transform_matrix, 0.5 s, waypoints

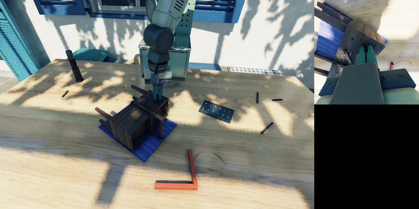R 348 2 132, 0 0 -100, -20 98 0, 8. Camera 816 61 502, -74 -9 -66, -14 99 1
matrix: -0.979 -0.202 0.001 0.348 -0.202 0.979 0.001 0.002 -0.001 0.001 -1.000 0.132; gripper: 0.008

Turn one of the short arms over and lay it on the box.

matrix: -0.981 -0.193 0.000 0.348 -0.193 0.981 0.000 0.001 0.000 0.000 -1.000 0.129; gripper: 0.005
